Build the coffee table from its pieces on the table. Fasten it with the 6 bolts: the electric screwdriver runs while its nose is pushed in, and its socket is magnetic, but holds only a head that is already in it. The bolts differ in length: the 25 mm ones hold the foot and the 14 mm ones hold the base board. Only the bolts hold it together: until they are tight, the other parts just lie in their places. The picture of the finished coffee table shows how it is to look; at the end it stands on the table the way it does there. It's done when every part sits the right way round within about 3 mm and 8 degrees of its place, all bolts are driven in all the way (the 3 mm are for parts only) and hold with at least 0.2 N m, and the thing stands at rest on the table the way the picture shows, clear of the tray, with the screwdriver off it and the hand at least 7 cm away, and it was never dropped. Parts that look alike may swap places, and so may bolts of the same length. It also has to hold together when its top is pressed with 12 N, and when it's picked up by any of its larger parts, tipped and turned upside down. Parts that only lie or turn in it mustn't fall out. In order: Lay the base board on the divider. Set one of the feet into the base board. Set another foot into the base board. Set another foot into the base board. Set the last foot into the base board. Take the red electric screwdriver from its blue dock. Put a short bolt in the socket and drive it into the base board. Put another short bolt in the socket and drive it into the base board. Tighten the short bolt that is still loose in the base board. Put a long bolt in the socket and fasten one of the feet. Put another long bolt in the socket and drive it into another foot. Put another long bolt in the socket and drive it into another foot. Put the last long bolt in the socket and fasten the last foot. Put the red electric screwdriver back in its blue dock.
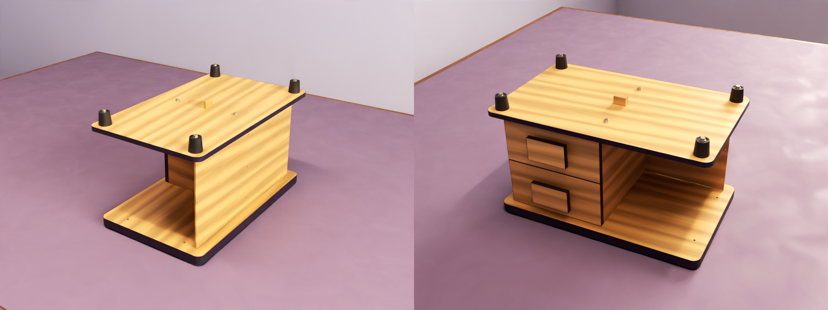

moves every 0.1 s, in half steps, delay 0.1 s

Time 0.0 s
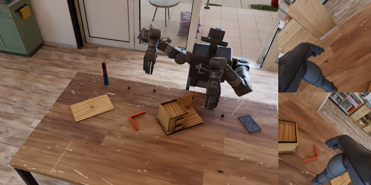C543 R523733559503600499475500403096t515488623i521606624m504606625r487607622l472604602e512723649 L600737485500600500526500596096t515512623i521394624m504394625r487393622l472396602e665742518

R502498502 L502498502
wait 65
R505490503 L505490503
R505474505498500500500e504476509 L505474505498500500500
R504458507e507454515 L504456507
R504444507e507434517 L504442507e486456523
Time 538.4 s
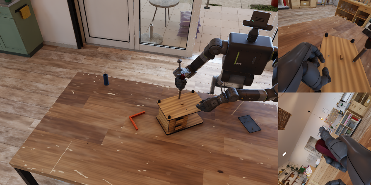C543 R579740527556469423418490444000t567596577i521534581m505528568r489527564l473538572e607800633 L600776515447567552571501571006t517468606i518438608m506456574r490459565l479461559e721749514

hold
hold
hold
hold
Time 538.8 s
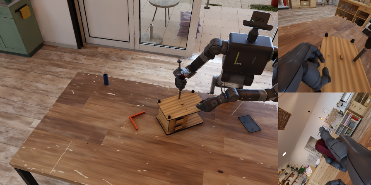C543 R579740527556469423418490444000t567596577i521534581m505528568r489527564l473538572e607800633 L600776515447567552571501571006t517468606i518438608m506456574r490459565l479461559e721749514

hold
hold
hold
hold
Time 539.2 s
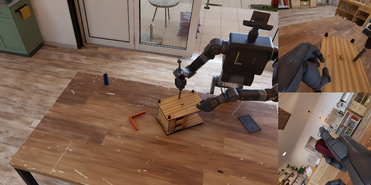C543 R579740527556469423418490444000t567596577i521534581m505528568r489527564l473538572e607800633 L600776515447567552571501571006t517468606i518438608m506456574r490459565l479461559e721749514

hold
hold
hold
hold
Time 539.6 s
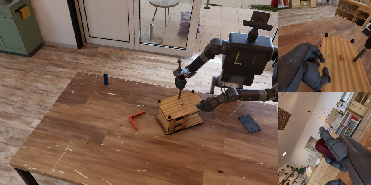C543 R579740527556469423418490444000t567596577i521534581m505528568r489527564l473538572e607800633 L600776515447567552571501571006t517468606i518438608m506456574r490459565l479461559e721749514

hold
R500508502
R501506504
hold
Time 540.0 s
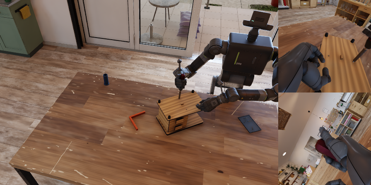C543 R579740527556469423418490444000t567596577i521534581m505528568r489527564l473538572e607800633 L600776515447567552571501571006t517468606i518438608m506456574r490459565l479461559e721749514

R499506504
R496508503
hold
R496506501
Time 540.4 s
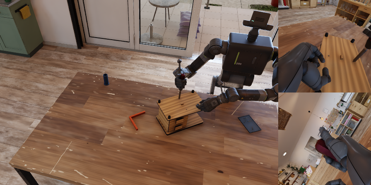C543 R579740528556469423418490444000t567596577i521534581m505528568r489527564l473538572e607800633 L600776515447567552571501571006t517468606i518438608m506456574r490459565l479461559e721749514

hold
hold
R498506500
R500506500
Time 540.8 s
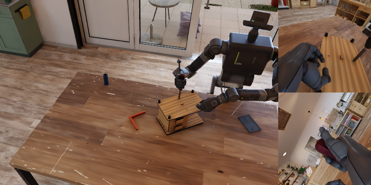C543 R579740527556469423418490444000t567596577i521534581m505528568r489527564l473538572e607800633 L600776515447567552571501571006t517468606i518438608m506456574r490459565l479461559e721749514

hold
R502508500
R502506500
R502506500
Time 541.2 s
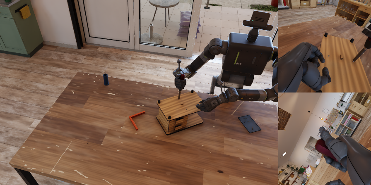C543 R579740527556470423418490444000t567596577i521534581m505528568r489527564l473538572e607800633 L600776515447567552571501571006t517468606i518438608m506456574r490459565l479461559e721749514

hold
R502506502
R503506504
R503508504
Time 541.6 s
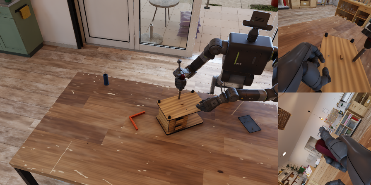C543 R579740527556470423418490444000t567596577i521534581m505528568r489527564l473538572e607800633 L600776515447567552571501571006t517468606i518438608m506456574r490459565l479461559e721749514

R503506504
hold
hold
R499506504
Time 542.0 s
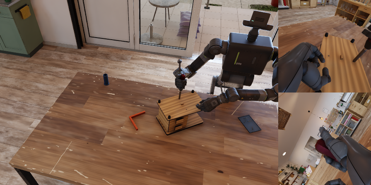C543 R580741527556469423418491444000t567596577i521534581m505528568r489527564l473538572e608800634 L600776515447567552571501571006t517468606i518438608m506456574r490459565l479461559e721749514

R499502504
R499504504
R498506502
hold
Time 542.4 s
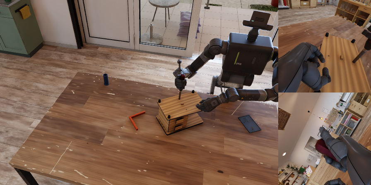C543 R579741527556469423418491444000t567596577i521534581m505528568r489527564l473538572e608800633 L600776515447567552571501571006t517468606i518438608m506456574r490459565l479461559e721749514

R498504500
hold
hold
R500504502
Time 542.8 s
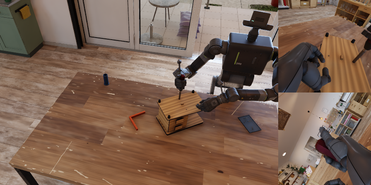C543 R579741527556469423418491444000t567596577i521534581m505528568r489527564l473538572e608800633 L600776515447567552571501571006t517468606i518438608m506456574r490459565l479461559e721749514

hold
hold
hold
hold
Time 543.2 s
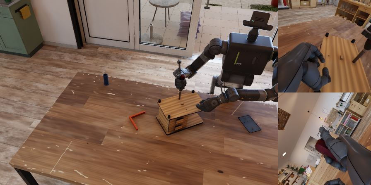C543 R579741527556469423418491444000t567596577i521534581m505528568r489527564l473538572e608800633 L600776515447567552571501571006t517468606i518438608m506456574r490459565l479461559e721749514

hold
hold
hold
R500506502
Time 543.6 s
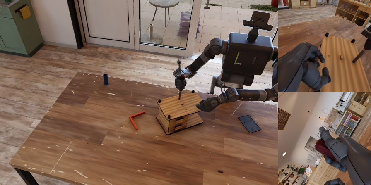C543 R579741527556469423418491444000t567596577i521534581m505528568r489527564l473538572e608800633 L600776515447567552571501571006t517468606i518438608m506456574r490459565l479461559e721749514

hold
R498506500504500501500
hold
R498506502
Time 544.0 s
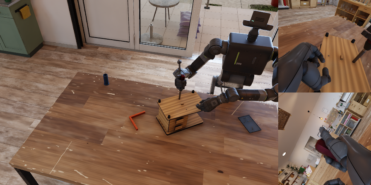C543 R579741527556469423418491444000t567596577i521534581m505528568r489527564l473538572e608800633 L600776515447567552571501571006t517468606i518438608m506456574r490459565l479461559e721749514

hold
hold
hold
hold
